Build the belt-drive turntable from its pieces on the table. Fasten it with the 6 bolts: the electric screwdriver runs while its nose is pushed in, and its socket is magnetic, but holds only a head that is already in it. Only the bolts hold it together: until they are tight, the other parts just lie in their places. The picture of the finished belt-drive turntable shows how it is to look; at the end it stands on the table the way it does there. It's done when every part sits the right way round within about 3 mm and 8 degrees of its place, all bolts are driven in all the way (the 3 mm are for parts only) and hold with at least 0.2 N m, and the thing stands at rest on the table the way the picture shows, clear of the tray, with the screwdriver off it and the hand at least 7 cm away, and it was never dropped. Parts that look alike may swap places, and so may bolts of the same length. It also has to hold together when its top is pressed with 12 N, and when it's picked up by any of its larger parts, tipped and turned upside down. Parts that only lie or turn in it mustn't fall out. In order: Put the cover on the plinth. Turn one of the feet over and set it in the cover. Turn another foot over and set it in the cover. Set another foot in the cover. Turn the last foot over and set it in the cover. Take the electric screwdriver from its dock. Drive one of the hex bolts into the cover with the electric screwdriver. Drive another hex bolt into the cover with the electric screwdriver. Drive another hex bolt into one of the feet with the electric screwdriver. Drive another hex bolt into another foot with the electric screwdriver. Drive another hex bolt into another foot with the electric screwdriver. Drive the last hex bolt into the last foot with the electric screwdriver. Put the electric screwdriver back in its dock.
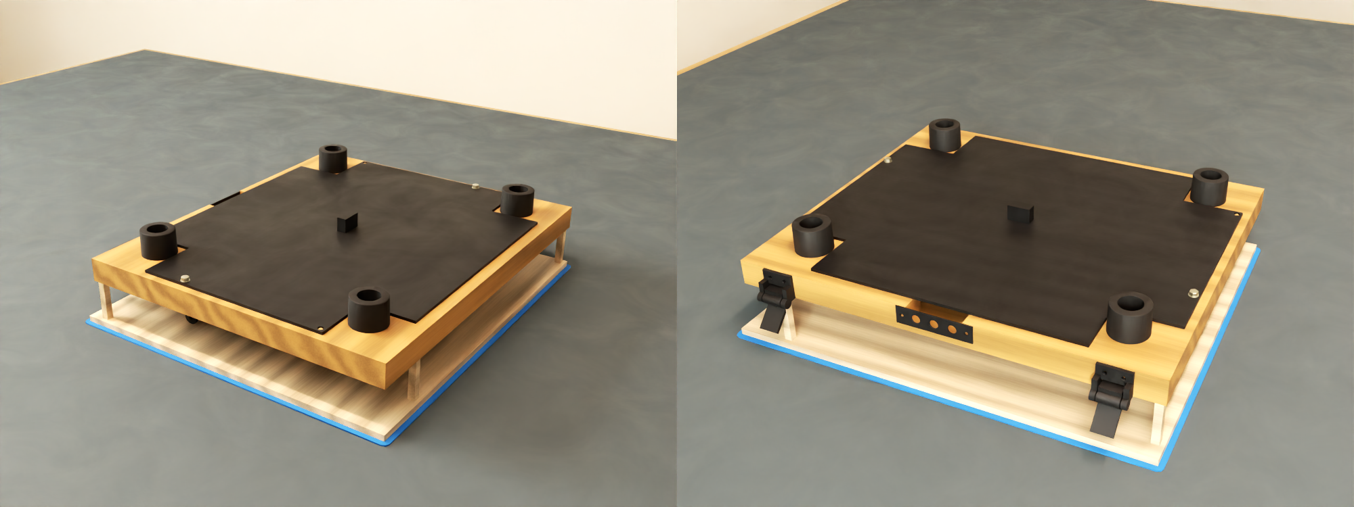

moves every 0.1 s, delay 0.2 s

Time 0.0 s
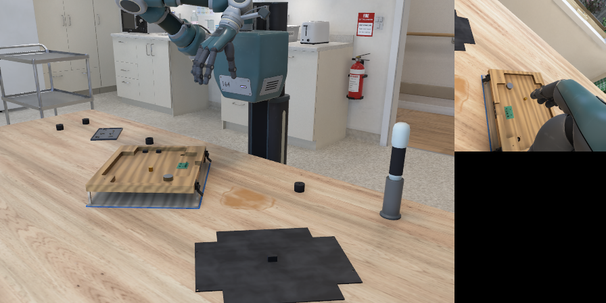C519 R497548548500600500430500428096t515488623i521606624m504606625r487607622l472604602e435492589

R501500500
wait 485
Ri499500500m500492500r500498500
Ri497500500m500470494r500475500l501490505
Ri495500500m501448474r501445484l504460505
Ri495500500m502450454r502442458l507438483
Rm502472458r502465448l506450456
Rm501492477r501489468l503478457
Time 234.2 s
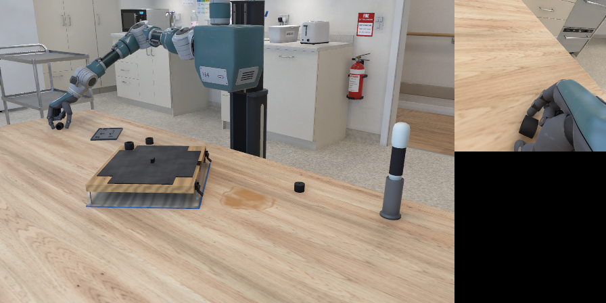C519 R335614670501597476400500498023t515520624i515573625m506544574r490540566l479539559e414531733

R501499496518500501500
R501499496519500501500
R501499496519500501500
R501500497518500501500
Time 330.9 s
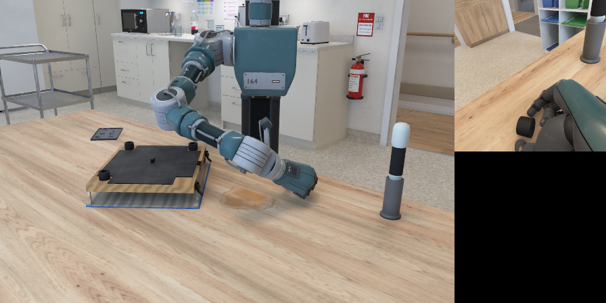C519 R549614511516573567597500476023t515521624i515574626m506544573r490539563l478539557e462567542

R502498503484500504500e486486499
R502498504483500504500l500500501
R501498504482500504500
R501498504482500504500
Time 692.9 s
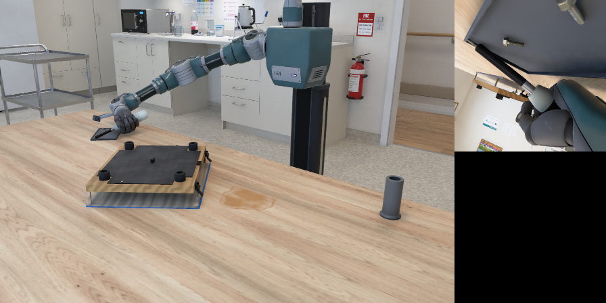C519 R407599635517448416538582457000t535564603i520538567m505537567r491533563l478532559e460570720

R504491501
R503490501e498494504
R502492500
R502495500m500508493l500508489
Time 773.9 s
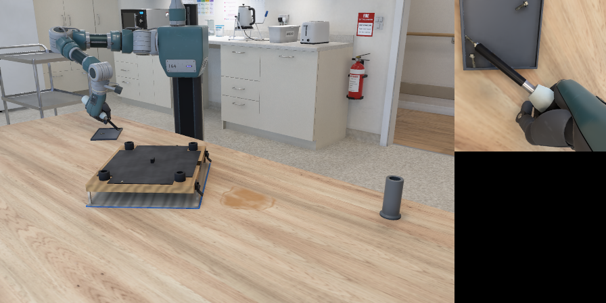C519 R379613689520570568439563452000t535564603i520538567m506537567r491533563l478532559e330535725

R510499506500510501500
R510499505501509501500
R511498504501509500500l501508489
R511498504500509500500r499509493
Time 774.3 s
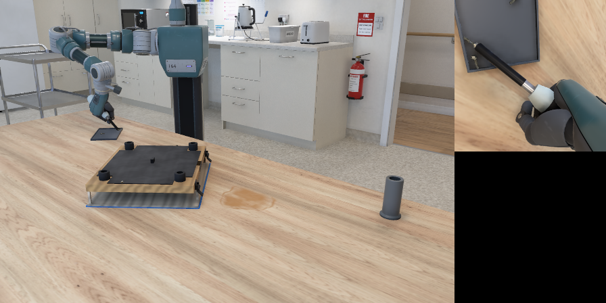C519 R383613691530571564433563462000t535564603i520538567m506537567r491533563l478532559e330534725

R512499503500510501500
R512499503500510501500
R512499501500509500500m499508494
R509499498500507500500
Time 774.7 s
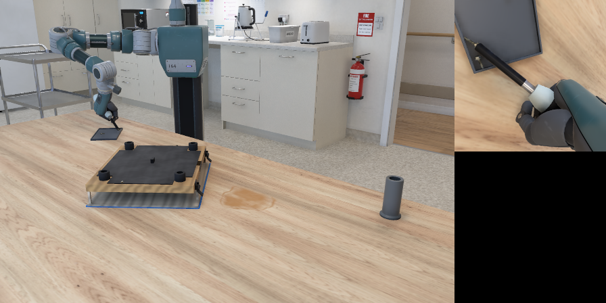C519 R389613692540570559427563473000t535564603i520538567m506537567r491533563l478532559e330535724

R506499494500505501500
R503499491l500508489
R502499490r498509492
R501499490
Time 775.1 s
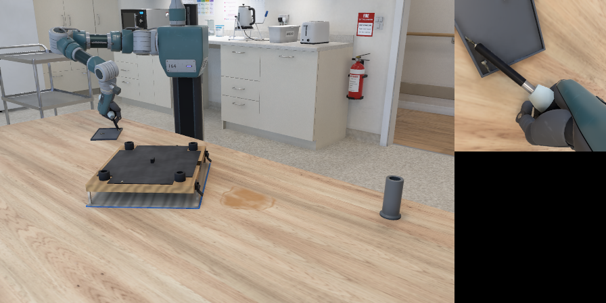C519 R391613690544570556426563479000t535564603i520538567m505537567r491533563l478532559e331535721

R501499489
R502499489
R502499489m500508493
R502499490500500500500
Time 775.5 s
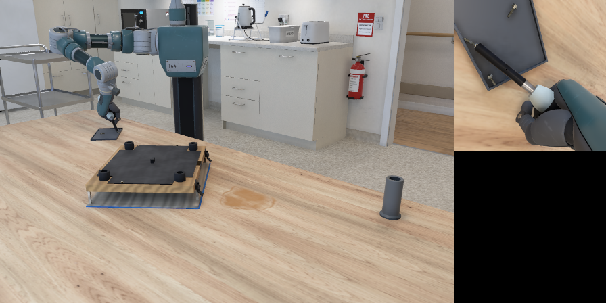C519 R391613685544570556426564479000t535564603i520538567m505537567r490533563l478532559e333534717

R501498489r499509492e504496492
R502498490
R502498490
R502499490
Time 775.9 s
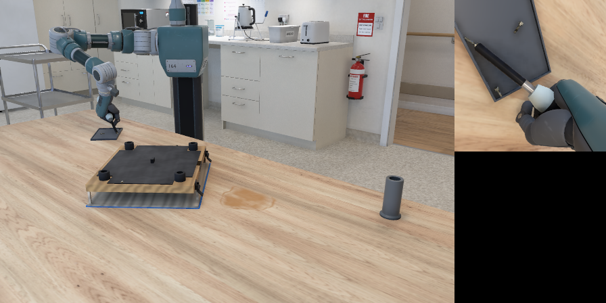C519 R392613680545570556426564479000t535564603i520538567m505537567r490533563l478532559e334533714

R501499489m500508494
R502499490r500509493
R502499490
R502499490498500500500
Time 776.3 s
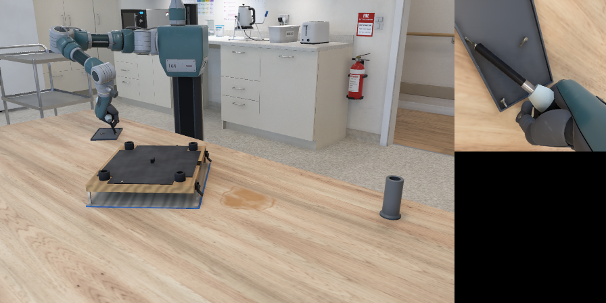C519 R392613676545570556426564479000t535564603i520538567m505537567r490533563l478532559e336533710

R502500491497500499500
R502500491
R501500490r499509492
R501499493
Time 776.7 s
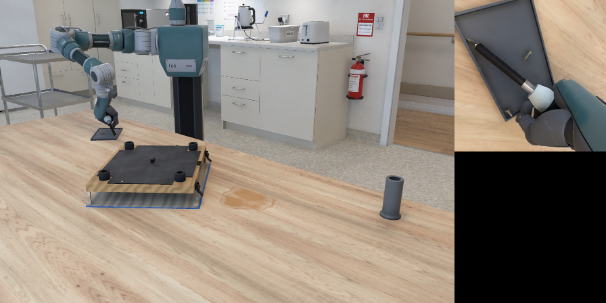C519 R392613671545570555427565478000t535564603i520538567m505537567r491533563l478532559e337534709

hold
hold
hold
hold
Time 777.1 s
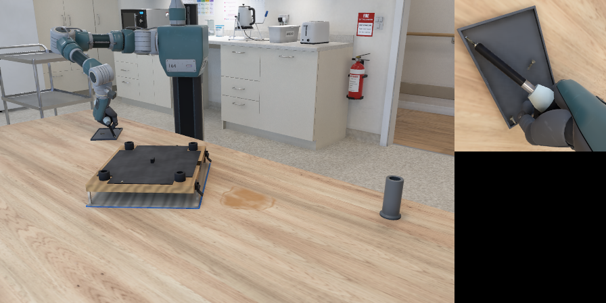C519 R392613669545570555427565478000t535564603i520538567m505537567r491533563l478532559e337534707

R501499500
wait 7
Rr498509492
hold
hold
hold
Rm501508493
hold
Rr499509492
hold
Rm500508493
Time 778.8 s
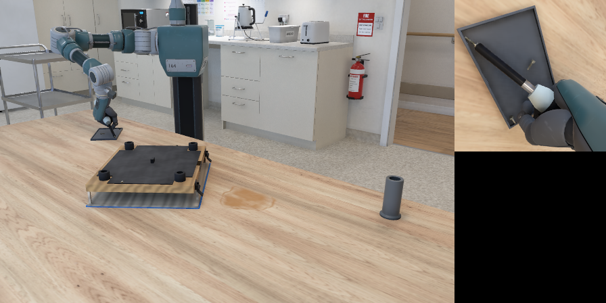C519 R392613669545570555427564478000t535564603i520538567m505537567r491533563l478532560e337534707

hold
Rm499508493
hold
Rr500509493
hold
hold
Rm500508494
hold
hold
Rr499509492
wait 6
Ri501508491
hold
Rr498509492
hold
hold
Rl501508489
hold
hold
hold
Ri500508490r499509492
hold
hold
hold
hold
hold
Ri501508490r500509493
hold
hold
Rm500507493r499509492
hold
Rl500508490
hold
hold
Rm499508493
hold
hold
hold
Rl500508489
hold
Rm500508494
hold
hold
hold
hold
Rr498509492
hold
hold
hold
Rr499509492
hold
R501499498
R501499496m500508493
R501499496
R501499497
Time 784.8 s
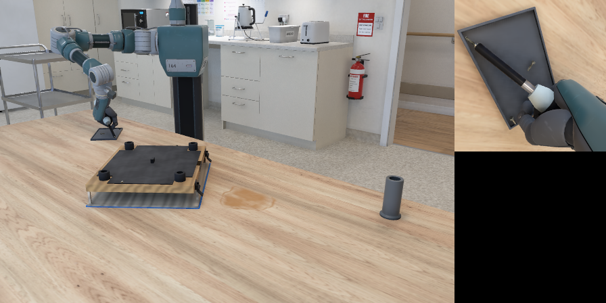C519 R392613668545570555427565478000t535564603i520538567m505537567r490533563l478532560e338534707

R502499499501502495500
R504499500502504490500r500509492
R504499501503506487500
R504499501504507486500
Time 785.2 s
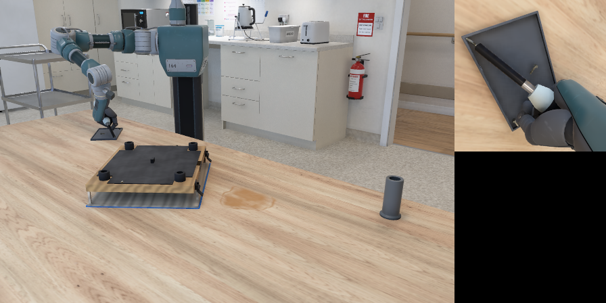C519 R394613667554564554433572482000t535564603i520538567m505537567r491533563l478532560e337535708

R504498501505507486500
R504497501506507486500
R504495500506507486500e498505505
R504495500507507487500r499509492
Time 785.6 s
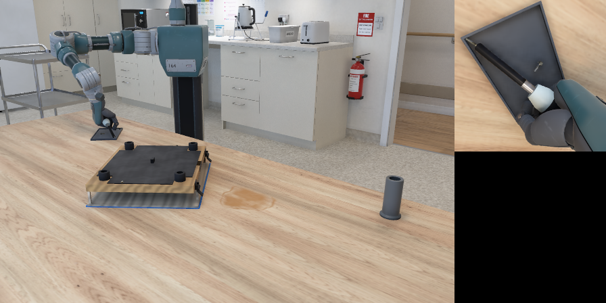C519 R396612667572546552449586493000t535564603i520538567m505537567r491533563l478532560e335539712

R504494499507506487500
R503495500507506487500
R502494499507506487500l500508488
R501494499508506487500
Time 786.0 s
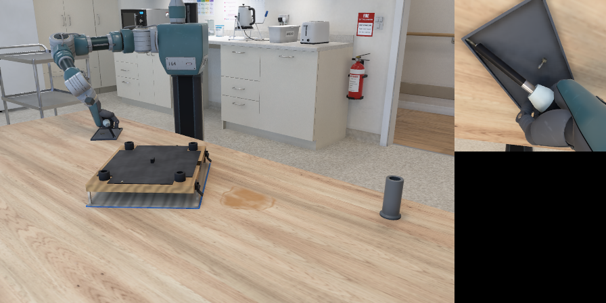C519 R397609667583528548466594504000t535564603i520538567m505537567r491533563l478532560e334541714

R501494499508506486500
R502494499507506486500m501508493
R502494498508506487500
R502494497508506488500
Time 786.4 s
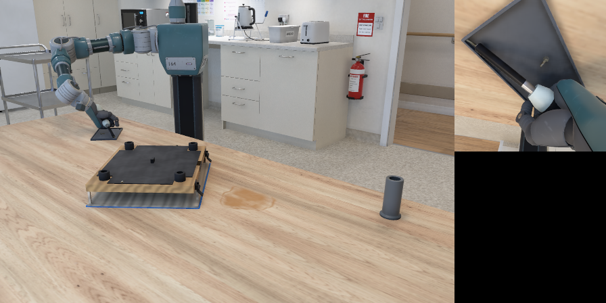C519 R398606666590505543487598516000t535564603i520538567m506537567r491533563l478532559e334546715

R501494497509506488500l501508489
R501493497509506487500m500508494
R500493497509506487500
R500494497509506488500m499508494r498509493
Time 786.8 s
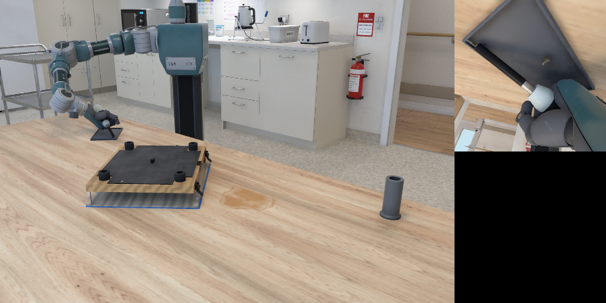C519 R398602664592479532512595529000t535564603i520538567m506537567r491533563l478532559e335550714

R500494497509506488500
R499494498509506488500
R499494498509506488500e502509497
R500495498508505489500
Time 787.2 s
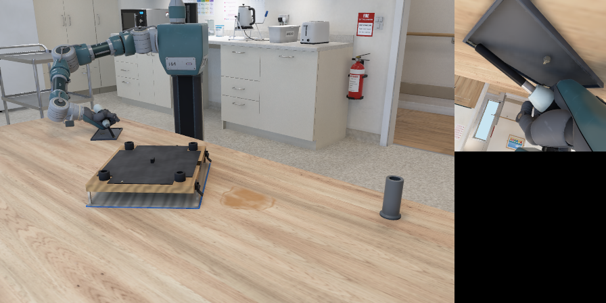C519 R397599662589461522530588538000t535564603i520538567m505537567r490533563l478532559e336554714

R500496500505503494500r499509492l500508489
R500496502
R500495503
R500493503
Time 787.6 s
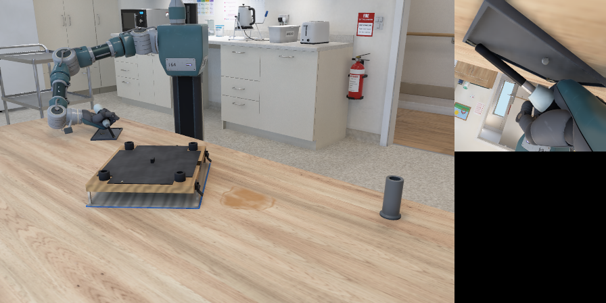C519 R396597661585450515541581542000t535564603i520538567m505537567r490533563l478532559e336556714

R500491503501500501500
R500490502i501508489
hold
R501497501
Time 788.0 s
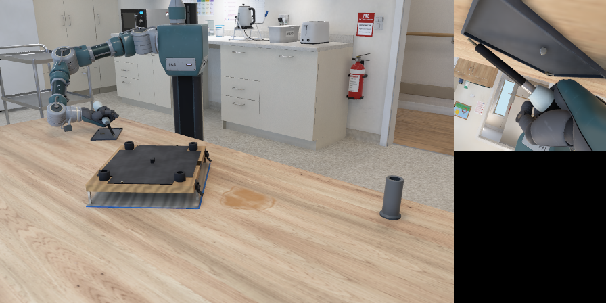C519 R396594662585450514541581543000t535564603i520538567m505537567r490533563l478532559e335555716

Rr500509493
hold
Ri500508490
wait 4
Rr499509492
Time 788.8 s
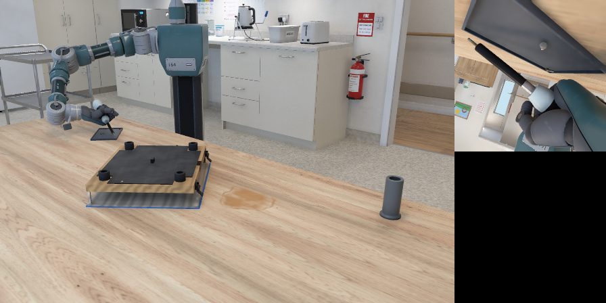C519 R396594662585450514541581543000t535564603i520538567m505537567r491533563l478532559e334555716

Ri501508490
hold
hold
hold
hold
Rr498509493
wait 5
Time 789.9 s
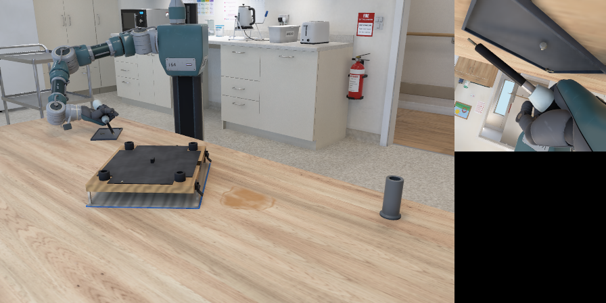C519 R396594662585450514541581543000t535564603i520538567m505537567r490533563l478532559e334555716

hold
Rr499509492
hold
hold
Rl501509490
Rm500508493
Rr500509493
hold
hold
hold
Rl500508489
Rr499509492
hold
hold
Rm500508494
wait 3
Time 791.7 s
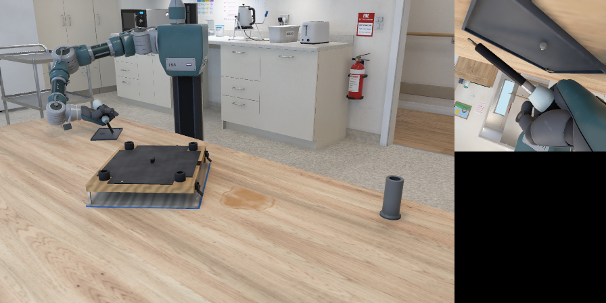C519 R396594662585450514541581543000t535564603i520538567m506537567r491533563l478532559e334555716

Rr498509492l500508489
hold
hold
hold
Ri501508491
hold
hold
Rr499509492
Rl500508489
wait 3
Ri500508490
hold
Rr500509492
hold
hold
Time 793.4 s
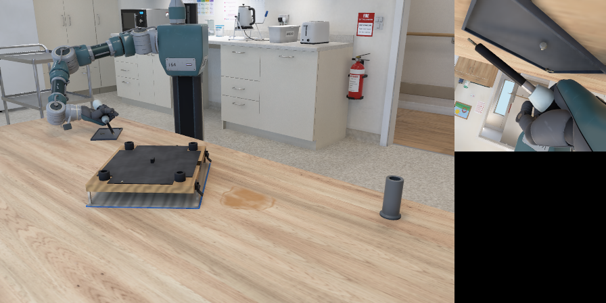C519 R396594662585450514541581543000t535564603i520538567m506537567r491533563l478532559e334555716

hold
hold
hold
hold
Rr499509492
Ri501508490m499508493
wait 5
Rr498509493
hold
R501495501
R501486501m500508493r499509492
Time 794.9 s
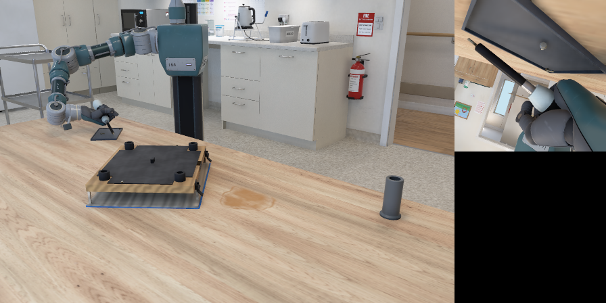C519 R396594662585450514541581543000t535564603i520538567m505537567r490533563l478532559e334555716

R501479501
R502479501
R502483501
R502490500
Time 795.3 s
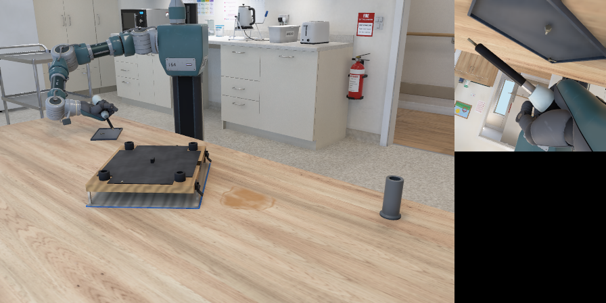C519 R396587662585450514541581543000t535564603i520538567m505537567r490533563l478532559e333552718

hold
hold
hold
hold
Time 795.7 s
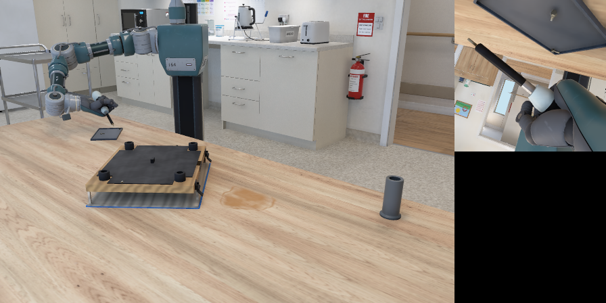C519 R396585662585450514541581543000t535564603i520538567m505537567r490533563l478532559e333551719

hold
Rm500508494
Rr500509492 B501502500
B506509500
B513519499
Rl500508488 B521530499
B527539499
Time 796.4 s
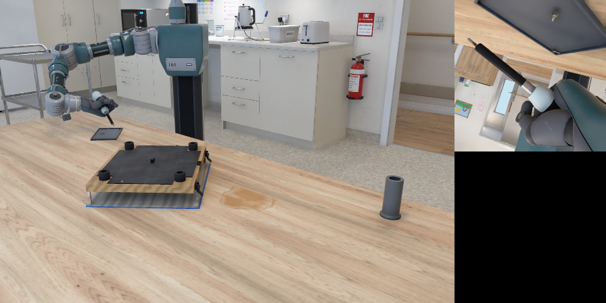C519 R397585661585449514541581542000t535564603i520538567m505537567r491533563l478532559e336551716

Rr499509492 B532546499
B535550499
B536553499
B536553498
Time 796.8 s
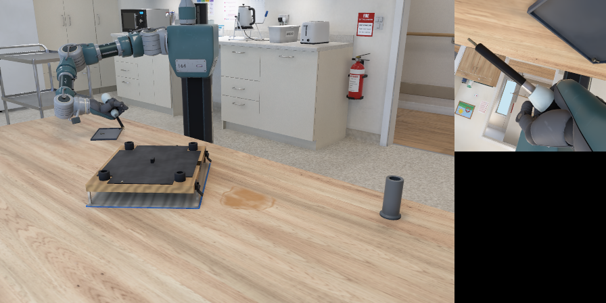C519 R415585644585450514541581543000t535564603i520538567m505537567r491533563l478532559e352551701

B536551498
B533547499
B529542499
Rm500508493 B523534499
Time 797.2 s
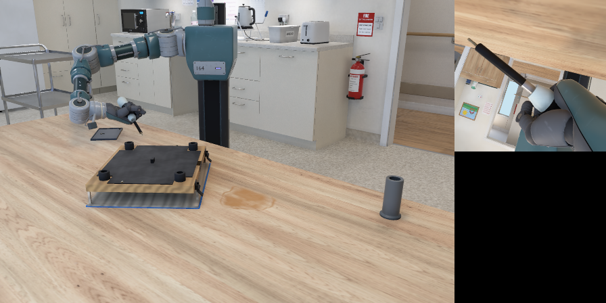C519 R432585627585450513541581542000t535564603i520538567m505537567r491533563l478532559e371551683

B517524499
R500499502 B509513500
Rr498509493l501508489
hold
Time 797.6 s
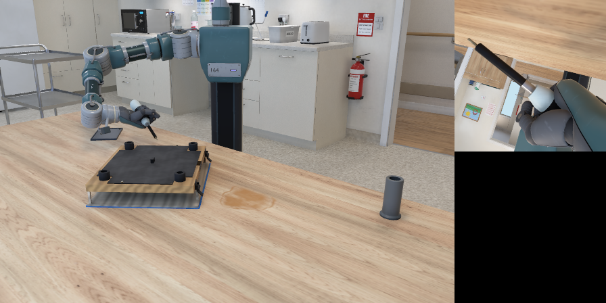C519 R444585616585450513541581542000t535564603i520538567m506537567r491533563l478532559e381551674

hold
hold
hold
hold
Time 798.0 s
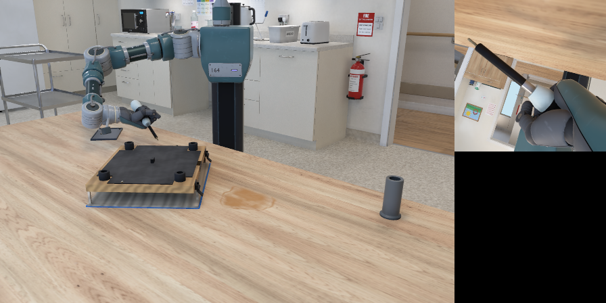C519 R443585617585449513541581542000t535564603i520538567m506537567r490533563l478532559e381551674

hold
Rr499509492
Rm500508494l500508489
hold
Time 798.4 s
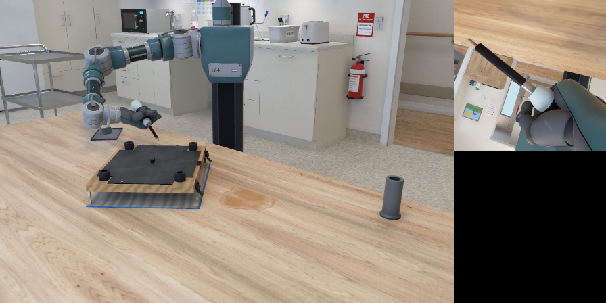C519 R444585616585450513541581542000t535564603i520538567m506537567r490533563l478532559e381551674

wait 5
Rr500509493
hold
hold
hold
hold
R502498500r499509492
R507493493503502503500
R512487484507504505500l500508490
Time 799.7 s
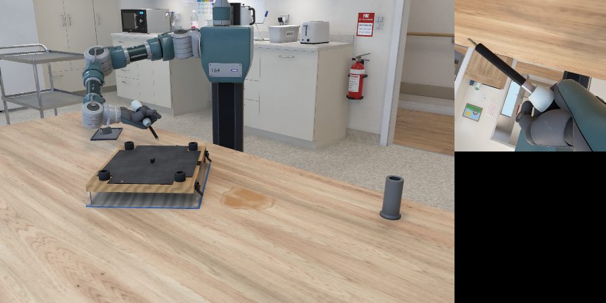C519 R444585616585450513541581542000t535564603i520538567m506537567r491533563l478532559e381551674

R516482476510506506500
R519480470513507507500
R522478467515508507500
R524477467515509507500
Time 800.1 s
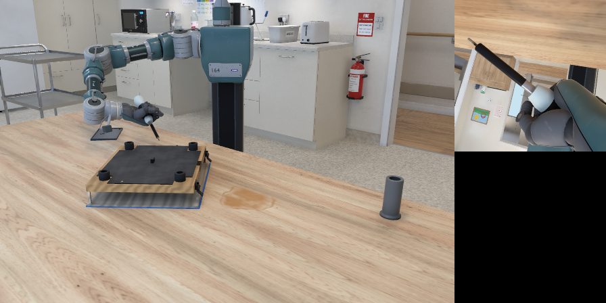C519 R448580608589454502540578549000t535564603i520538567m506537567r491533563l478532559e382549670

R523475467515509507500r498509492e508487483
R521474467516509506500
R520474467516510505500m499508493
R520476469517510505500e510485483
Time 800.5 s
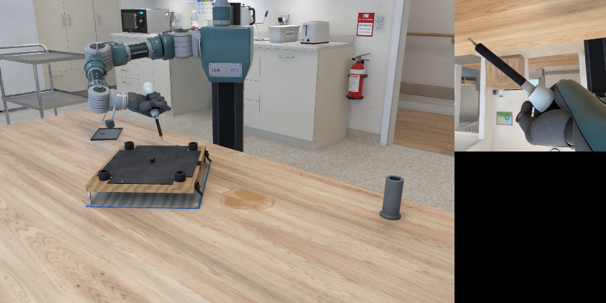C519 R457570592591463481540569561000t535564603i520538567m506537567r491533563l478532559e386544662

R521478470516510505500l501508489
R522484470516510504500
R523491470517509504500
R522495469517509503500
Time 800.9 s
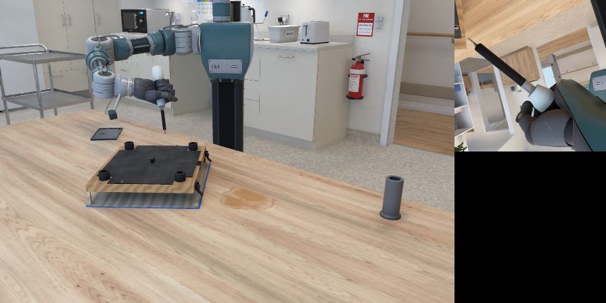C519 R467561575588477459547553571000t535564603i520538567m505537567r490533563l478532559e390539655

R522498470516510503500r499509493e518492479
R522499471516510502500
R522498473517510501500m500508494
R523500473517510501500
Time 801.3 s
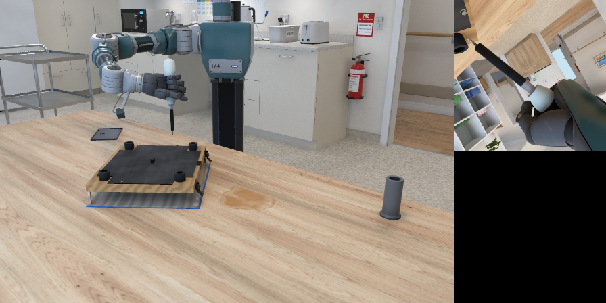C519 R474560562583490445554539575000t535564603i520538567m505537567r490533563l478532559e398535645

R522502475515510501500r500509492
R521508478513509501500l500508489
R516511484510507501500e517501487
R510510490507504500500
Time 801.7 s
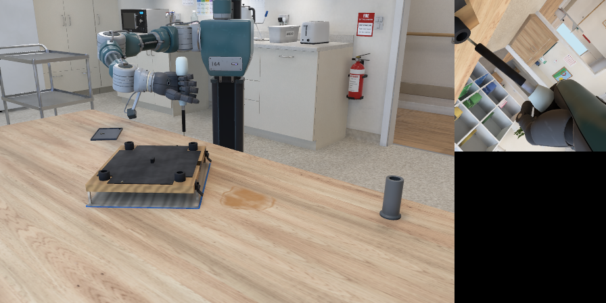C519 R483562550575504434564521574000t535564603i520538567m505537567r491533563l478532559e406535638

R505505496504502500500
Rr499509492
R501498502
hold
